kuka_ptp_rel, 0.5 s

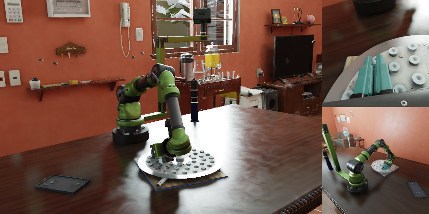R joints 3 64 -19 73 -48 143 -68, 312 -89 800, -89 20 -41, 22 98 0, 6. Camera 1256 -786 1228, -77 60 -21, 62 79 -3

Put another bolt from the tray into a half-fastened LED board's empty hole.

PTP_REL {A1 -0.09, A2 0.10, A3 -0.03, A4 0.13, A5 0.43, A6 -0.42, A7 0.33}
GRIP(0.0)
